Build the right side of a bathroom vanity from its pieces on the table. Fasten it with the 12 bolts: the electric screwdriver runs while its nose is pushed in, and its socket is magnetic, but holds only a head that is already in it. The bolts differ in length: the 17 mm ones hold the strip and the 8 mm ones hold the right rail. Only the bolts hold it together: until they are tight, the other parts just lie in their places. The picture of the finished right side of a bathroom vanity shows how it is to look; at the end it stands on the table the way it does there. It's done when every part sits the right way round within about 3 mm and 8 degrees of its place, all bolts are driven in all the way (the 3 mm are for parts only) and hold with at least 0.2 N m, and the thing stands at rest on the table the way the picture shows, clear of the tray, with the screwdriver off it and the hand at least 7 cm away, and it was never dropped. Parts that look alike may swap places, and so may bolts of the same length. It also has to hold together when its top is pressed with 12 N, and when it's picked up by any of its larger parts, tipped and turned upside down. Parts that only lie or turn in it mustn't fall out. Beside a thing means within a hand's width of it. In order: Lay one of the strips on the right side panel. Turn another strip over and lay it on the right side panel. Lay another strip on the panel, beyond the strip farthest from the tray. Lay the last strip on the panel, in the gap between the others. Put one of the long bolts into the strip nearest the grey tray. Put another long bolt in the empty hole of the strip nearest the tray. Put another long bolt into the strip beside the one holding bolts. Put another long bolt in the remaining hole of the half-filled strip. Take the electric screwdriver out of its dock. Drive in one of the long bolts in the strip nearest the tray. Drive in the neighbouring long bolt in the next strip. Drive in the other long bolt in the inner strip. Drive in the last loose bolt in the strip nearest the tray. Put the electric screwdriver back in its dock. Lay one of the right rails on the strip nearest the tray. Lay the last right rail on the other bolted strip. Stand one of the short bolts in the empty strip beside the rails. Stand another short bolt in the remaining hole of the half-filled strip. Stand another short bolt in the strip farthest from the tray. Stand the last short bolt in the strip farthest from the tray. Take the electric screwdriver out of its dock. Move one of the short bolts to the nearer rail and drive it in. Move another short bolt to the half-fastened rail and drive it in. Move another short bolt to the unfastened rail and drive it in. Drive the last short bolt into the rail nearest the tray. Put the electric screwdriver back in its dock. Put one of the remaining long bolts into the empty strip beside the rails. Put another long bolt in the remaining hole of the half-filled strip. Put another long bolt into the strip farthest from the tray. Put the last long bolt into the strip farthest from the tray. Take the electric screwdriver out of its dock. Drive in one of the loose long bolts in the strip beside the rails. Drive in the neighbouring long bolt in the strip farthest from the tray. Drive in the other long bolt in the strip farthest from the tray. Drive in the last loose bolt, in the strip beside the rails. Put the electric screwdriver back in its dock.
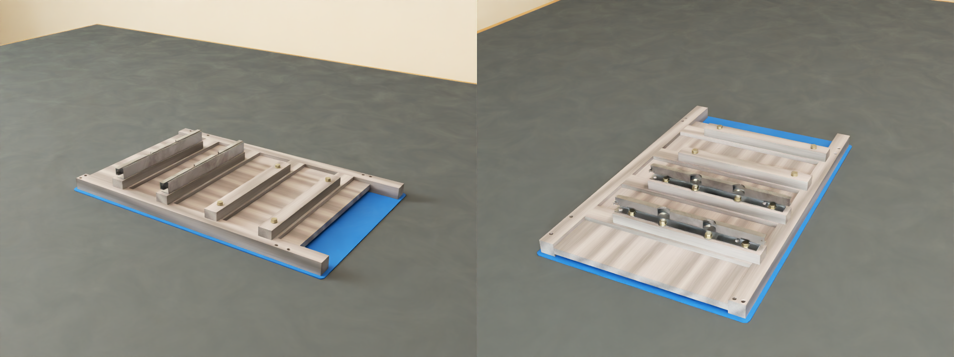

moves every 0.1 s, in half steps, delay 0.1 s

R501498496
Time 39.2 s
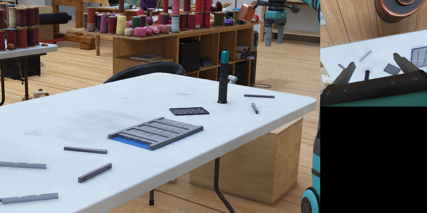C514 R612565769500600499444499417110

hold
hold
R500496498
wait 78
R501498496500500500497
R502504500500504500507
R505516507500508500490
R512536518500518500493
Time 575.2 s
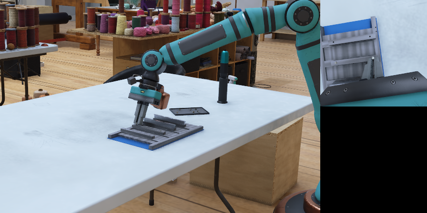C514 R481634714477593470416496554006

hold
hold
hold
hold
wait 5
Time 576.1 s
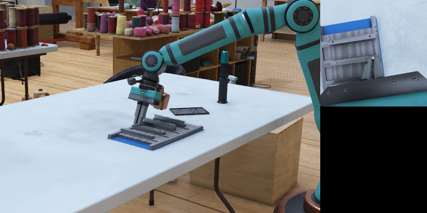C514 R481634714477593470416496554006

R502496500500500500514
R504496501500500500505
hold
hold
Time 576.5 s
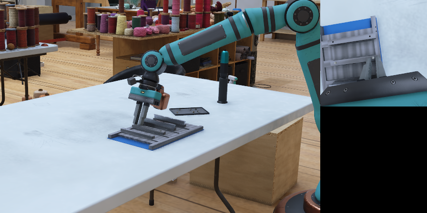C514 R481634714477593470416496554011

R502496500
hold
R502492500
R502486500
R502476500500500502503
R502470500
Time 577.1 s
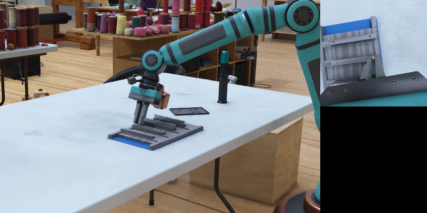C514 R481633714477593470416496554011

R502468500
R502472500
R500478500
hold
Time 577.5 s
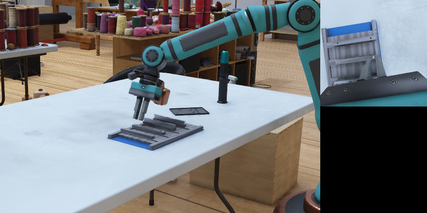C514 R481629714477593470416496554014

R502492500498500500504
R502496500
R502498500500500500497
hold
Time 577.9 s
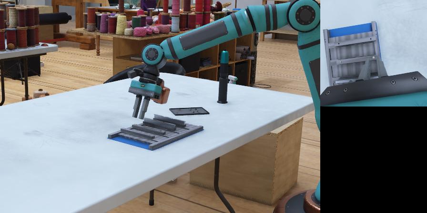C514 R481628714477592470416496554018

hold
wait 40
R506488503500500498500
R509474509503498496500
R520470527511492494500
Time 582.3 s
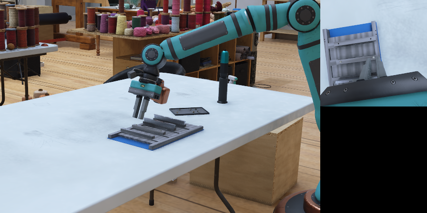C514 R481628714477593470416496554015

R536478556522484487500
R552492585535476481500
R567502607546468474500
R575508620552464473500
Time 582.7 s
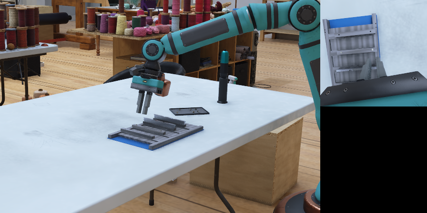C514 R485625721484596478412496548015

R580510629558462474500
R580508633560462476503
R577506635563462481500
R575506636565462483496
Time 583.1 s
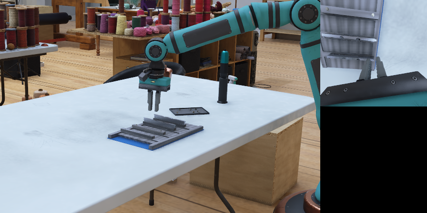C514 R497627740499600505404497529018

R573506638565462487500
R573504636566462490500
R571502636566460493500
R570500632565460497500
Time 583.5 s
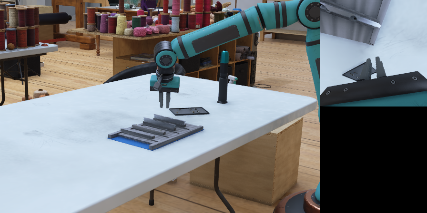C514 R507628762502593538400498508014

R568498629564460501500
R561504618560464505500
R550514598552468506500
R538526572540476506500
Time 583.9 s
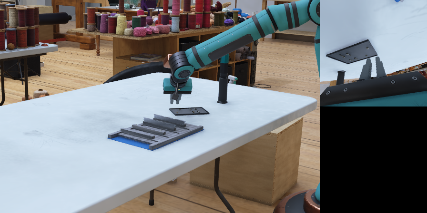C514 R517629783491575566401499487014

R524534544526484504500
R513532522
hold
hold
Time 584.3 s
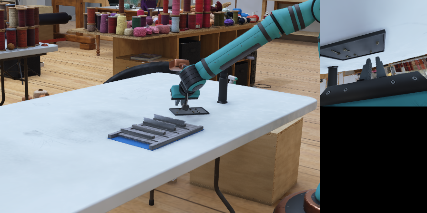C514 R522633792482562576403500477014

hold
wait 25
R504500501
R504504499
R505508497
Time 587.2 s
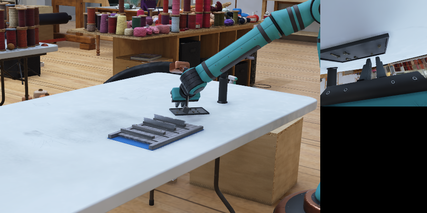C514 R522635792481561577403500476014

R503510496
R503510496
R502508498
hold
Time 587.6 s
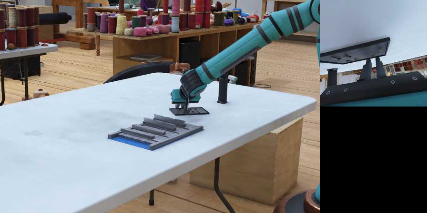C514 R522636792481561577403500476014

hold
hold
hold
R502498500500500500487
hold
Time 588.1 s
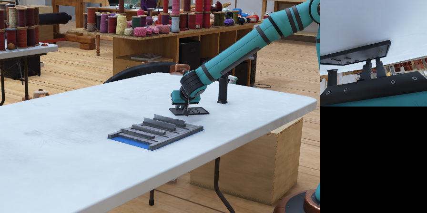C514 R522637792481561577403500476014

hold
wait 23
R502488498
R503472496
R499456480492506499500
